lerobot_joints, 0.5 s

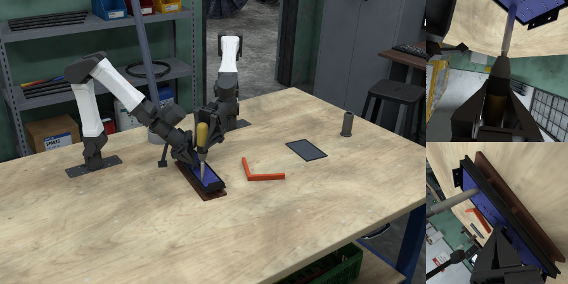R joints 47 -5 140 0 82 -86, 336 -30 59, 37 61 -70, -53 -48 -70, 0. L joints 37 10 106 -1 61 -12, 415 -59 176, 35 -86 -37, 93 38 -1, 36. Camera 1456 -687 853, -74 48 -48, 54 84 0
{"right_j1.pos": 47.1, "right_j2.pos": -5.2, "right_j3.pos": 140.3, "right_j4.pos": -0.1, "right_j5.pos": 81.6, "right_j6.pos": -86.1, "right_grip.pos": 0, "left_j1.pos": 36.9, "left_j2.pos": 9.8, "left_j3.pos": 106.4, "left_j4.pos": -1.3, "left_j5.pos": 61.3, "left_j6.pos": -11.9, "left_grip.pos": 48}

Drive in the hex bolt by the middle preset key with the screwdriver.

{"right_j1.pos": 47.1, "right_j2.pos": -5.2, "right_j3.pos": 140.3, "right_j4.pos": -0.1, "right_j5.pos": 81.6, "right_j6.pos": -86.1, "right_grip.pos": 0, "left_j1.pos": 36.9, "left_j2.pos": 9.4, "left_j3.pos": 106.7, "left_j4.pos": -1.5, "left_j5.pos": 61.3, "left_j6.pos": -11.9, "left_grip.pos": 35}
